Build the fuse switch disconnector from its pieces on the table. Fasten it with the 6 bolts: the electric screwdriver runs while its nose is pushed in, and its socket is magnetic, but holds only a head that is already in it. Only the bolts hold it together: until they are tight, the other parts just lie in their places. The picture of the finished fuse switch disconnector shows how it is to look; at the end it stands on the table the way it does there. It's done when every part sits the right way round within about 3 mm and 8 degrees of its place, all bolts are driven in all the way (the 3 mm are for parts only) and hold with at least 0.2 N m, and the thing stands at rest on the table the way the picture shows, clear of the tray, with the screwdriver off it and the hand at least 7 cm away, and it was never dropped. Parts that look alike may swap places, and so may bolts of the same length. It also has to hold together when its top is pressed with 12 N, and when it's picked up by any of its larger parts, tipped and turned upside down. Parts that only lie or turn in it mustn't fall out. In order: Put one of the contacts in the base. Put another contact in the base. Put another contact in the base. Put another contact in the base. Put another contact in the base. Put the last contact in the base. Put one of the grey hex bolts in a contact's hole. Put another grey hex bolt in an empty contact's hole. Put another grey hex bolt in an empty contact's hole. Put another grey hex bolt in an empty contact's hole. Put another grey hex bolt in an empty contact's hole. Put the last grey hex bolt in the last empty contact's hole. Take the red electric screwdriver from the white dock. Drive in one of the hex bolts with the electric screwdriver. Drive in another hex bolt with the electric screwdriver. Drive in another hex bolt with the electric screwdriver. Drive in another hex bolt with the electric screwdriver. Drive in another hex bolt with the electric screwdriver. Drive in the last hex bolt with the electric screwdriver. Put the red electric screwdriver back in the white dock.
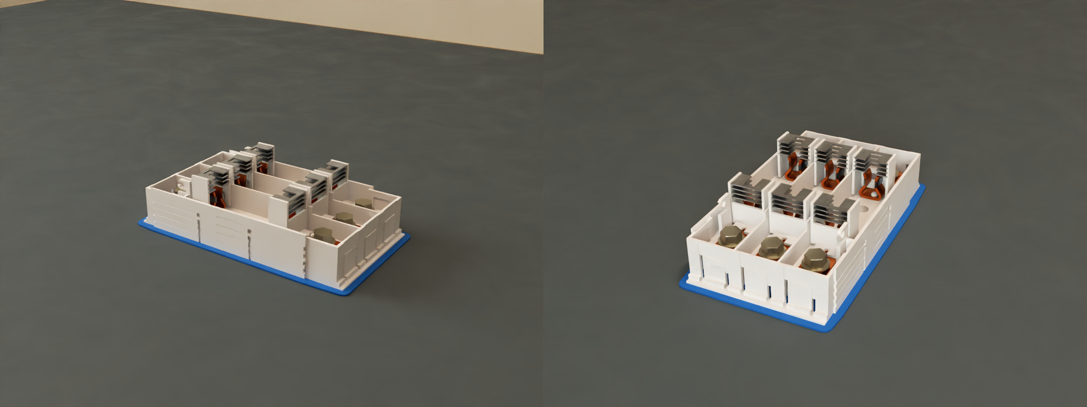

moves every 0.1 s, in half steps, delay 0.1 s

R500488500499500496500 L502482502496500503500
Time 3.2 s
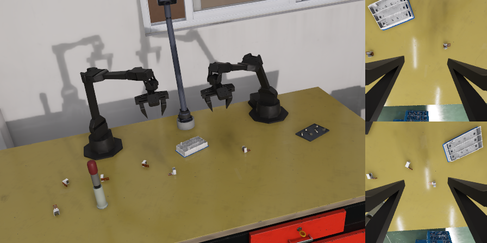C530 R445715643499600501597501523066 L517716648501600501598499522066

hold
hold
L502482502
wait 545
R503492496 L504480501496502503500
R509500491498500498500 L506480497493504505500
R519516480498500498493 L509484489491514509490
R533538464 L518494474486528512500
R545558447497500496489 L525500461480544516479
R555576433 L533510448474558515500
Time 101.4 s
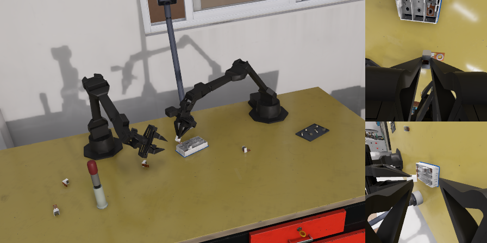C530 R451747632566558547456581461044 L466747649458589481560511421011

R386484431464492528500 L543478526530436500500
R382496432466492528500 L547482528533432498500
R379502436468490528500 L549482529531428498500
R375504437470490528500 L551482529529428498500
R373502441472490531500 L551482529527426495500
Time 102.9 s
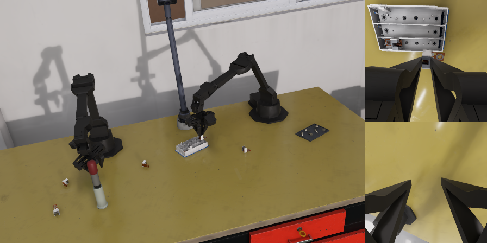C530 R373756605502597525433520428046 L493758664494600497584507554011

R362534494497494536500
R365530498498492534500
R377526502500492532500
R393520502501492526500
R423512502500492518500
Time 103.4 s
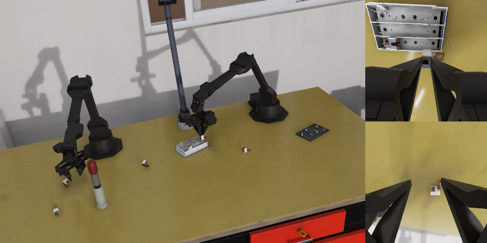C530 R346763605479595524434504425046 L493758664495600497583506555011

R450506499498494512500
hold
hold
R494498499500500502500
hold
hold
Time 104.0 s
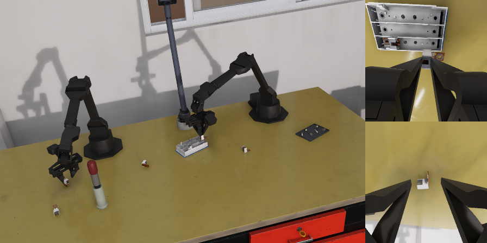C530 R339764605472593523436500423046 L493758664495600497583506555011

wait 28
L496470499
L492480497497500506500
L488490496497498506500
L482498500
L477508503497496506500
L477518507497496504500
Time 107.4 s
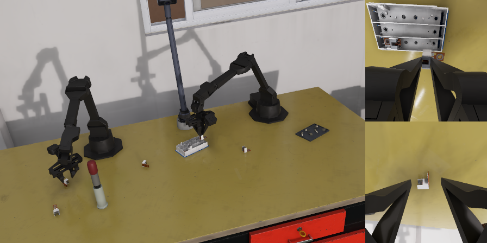C530 R339765605472593524436500423046 L493758664494600497583507556011

L479522509
L485524508500498502500
L491522505
L496516501
L496510499
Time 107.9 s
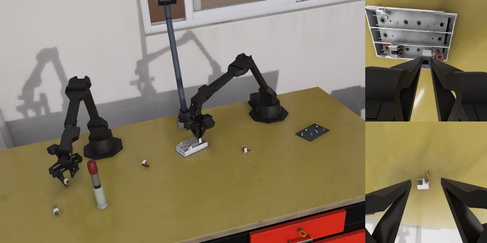C530 R339765605472593524436500423046 L490764665494600497582507557011

hold
hold
hold
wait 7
L496496501
L496500501
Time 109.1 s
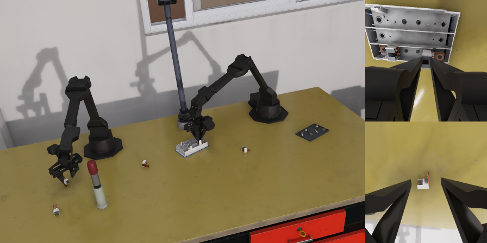C530 R339765605472593524436500423046 L490766665494600497582507557011

L496502503
L496502503
L496500503
L496500503
hold
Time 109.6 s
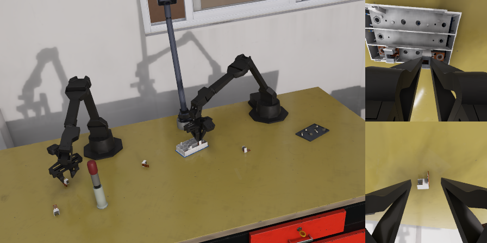C530 R339765605472593524436500423046 L489767666494600497582507557011

hold
hold
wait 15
L494492499
L492488497
hold
